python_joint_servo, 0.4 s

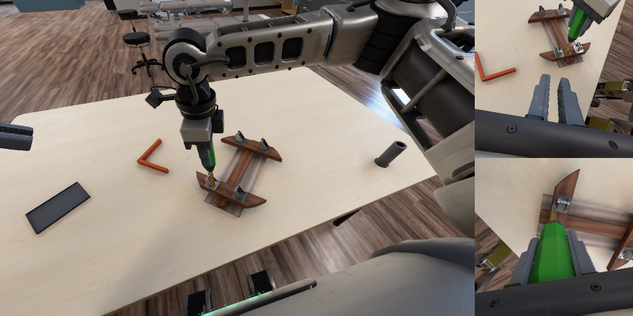R joints 99 19 -97 103 -82 85 8, 391 -20 214, 0 0 -100, 97 -26 0, 33. L joints -41 91 62 125 -52 66 -33, 358 226 356, 26 -68 -68, -93 -36 0, 12. Torso joints 408. Base. Head -15 50. Camera 115 -20 517, 62 -17 -77, -26 -97 0
right.servo_j([1.734, 0.338, -1.684, 1.793, -1.434, 1.478, 0.132])
right.gripper.move(0.033)
left.servo_j([-0.718, 1.588, 1.078, 2.177, -0.913, 1.152, -0.585])
left.gripper.move(0.012)
torso.move(0.408)
base.move(0.000, 0.000, 0.000)
head.move(-0.262, 0.874)

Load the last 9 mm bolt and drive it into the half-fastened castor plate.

right.servo_j([1.728, 0.338, -1.688, 1.793, -1.440, 1.474, 0.132])
right.gripper.move(0.023)
left.servo_j([-0.618, 1.941, 1.087, 1.907, -0.967, 1.566, -0.492])
